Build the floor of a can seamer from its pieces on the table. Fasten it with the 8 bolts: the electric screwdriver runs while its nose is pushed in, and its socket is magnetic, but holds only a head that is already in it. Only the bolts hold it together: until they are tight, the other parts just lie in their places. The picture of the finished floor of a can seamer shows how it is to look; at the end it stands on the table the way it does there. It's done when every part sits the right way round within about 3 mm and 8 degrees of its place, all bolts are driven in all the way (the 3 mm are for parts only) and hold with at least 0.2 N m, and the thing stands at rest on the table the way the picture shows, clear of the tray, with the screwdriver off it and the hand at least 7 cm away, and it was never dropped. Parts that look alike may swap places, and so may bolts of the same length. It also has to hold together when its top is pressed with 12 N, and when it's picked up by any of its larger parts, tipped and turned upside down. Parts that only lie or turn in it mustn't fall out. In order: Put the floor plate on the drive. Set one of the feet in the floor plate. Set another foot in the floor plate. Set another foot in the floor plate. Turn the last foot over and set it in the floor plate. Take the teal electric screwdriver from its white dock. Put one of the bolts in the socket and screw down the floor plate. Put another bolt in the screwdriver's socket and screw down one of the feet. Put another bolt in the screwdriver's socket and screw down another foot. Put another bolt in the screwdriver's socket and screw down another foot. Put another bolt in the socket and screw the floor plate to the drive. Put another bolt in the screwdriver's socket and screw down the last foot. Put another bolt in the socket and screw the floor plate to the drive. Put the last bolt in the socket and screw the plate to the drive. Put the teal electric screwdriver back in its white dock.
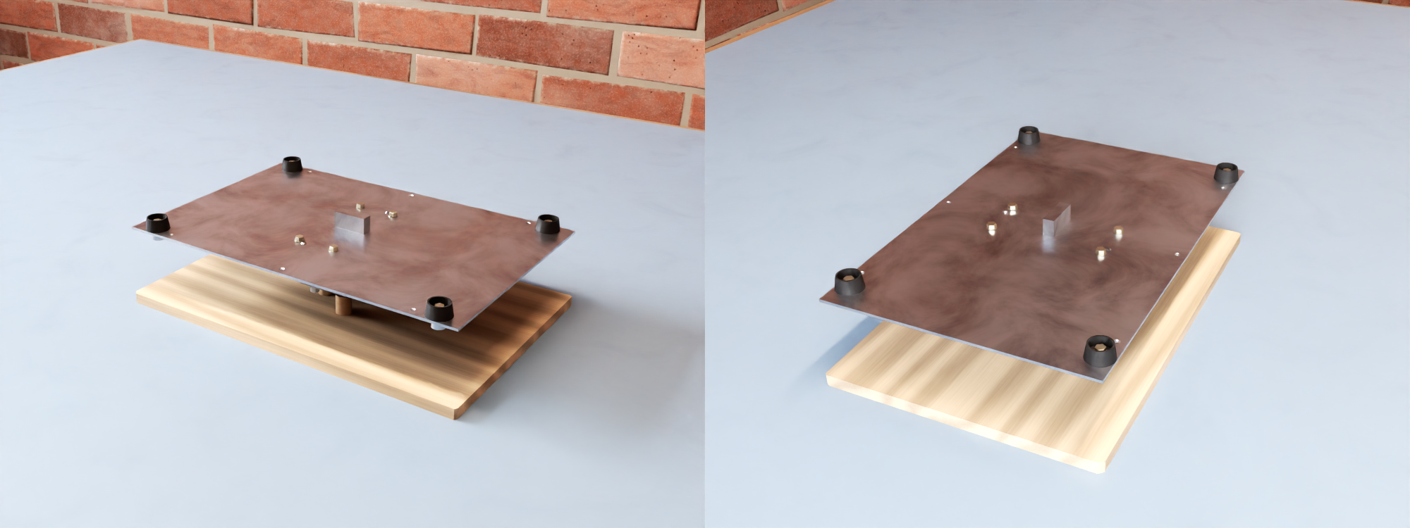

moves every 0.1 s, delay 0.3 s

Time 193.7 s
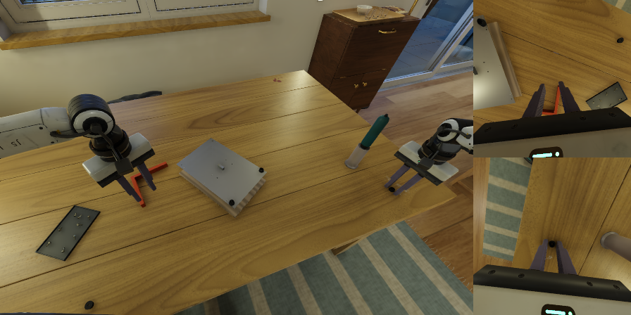C550 R633653338499600500453500588023e615552272 L432627319500600500433500426036e374551272

hold
R500500500500500500497
hold
hold
hold
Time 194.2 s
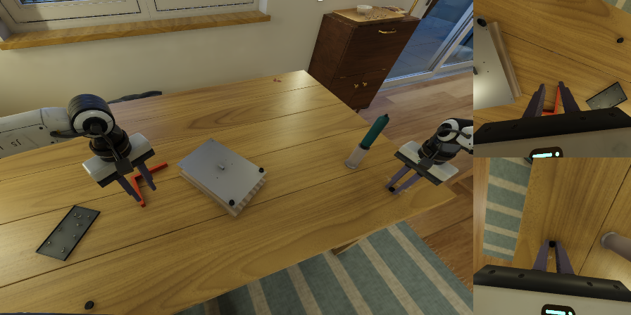C550 R633653338499600500453500588017e615552272 L432627319500600500433500426036e374551272

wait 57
R499492500
R498483499
R490477498e509479493
R480476496
R468476493
R460478490
